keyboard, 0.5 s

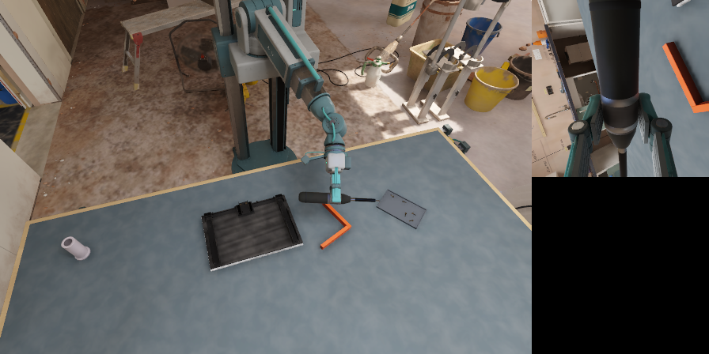R 191 744 487, -4 48 -88, 8 88 48, 34. Base. Camera 909, -2 79 61, 100 3 0

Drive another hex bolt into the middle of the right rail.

> a44 r10 k5 q8 j28 x34
